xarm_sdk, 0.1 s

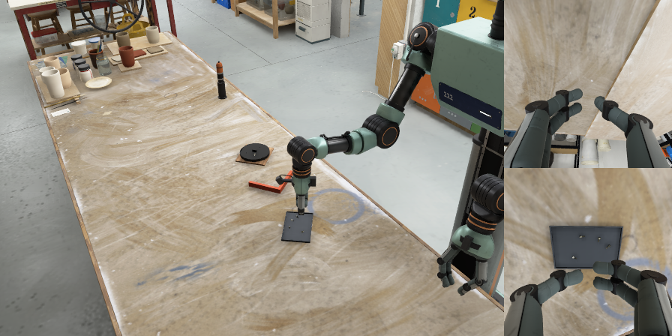R 568 -205 79, 0 0 -100, -56 -83 0, 12, tips 0 -15 130, 12 14 130, -12 14 130. L 500 362 225, 36 10 -93, -18 98 4, 17, tips 0 18 146, 12 -16 146, -12 -16 146. Base. Camera 1225 846 1108, -35 -75 -57, -89 46 -6
right.set_servo_cartesian([568.1, -204.9, 78.6, 179.9, -0.1, -33.7])
right.set_gripper_position(82)
right.move_thumb(0.0, -15.0, 129.5)
right.move_index(11.5, 14.4, 130.1)
right.move_middle(-11.5, 14.0, 130.2)
left.set_servo_cartesian([500.3, 361.6, 225.3, 177.8, 21.6, -170.3])
left.set_gripper_position(115)
left.move_thumb(0.0, 18.1, 145.9)
left.move_index(11.5, -16.0, 146.2)
left.move_middle(-11.5, -16.1, 146.4)
base.move(0.0, 0.0, 0.0)

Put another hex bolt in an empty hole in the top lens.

right.set_servo_cartesian([568.1, -204.4, 78.7, 179.9, 0.0, -33.7])
right.set_gripper_position(80)
right.move_thumb(0.0, -15.1, 129.4)
right.move_index(11.5, 14.5, 130.0)
right.move_middle(-11.5, 14.1, 130.2)
left.set_servo_cartesian([500.2, 362.2, 225.2, 177.8, 21.6, -170.3])
left.move_thumb(0.0, 17.8, 145.8)
left.move_index(11.5, -15.2, 146.1)
left.move_middle(-11.5, -16.2, 146.3)
base.move(-1.3, 30.9, 0.0)
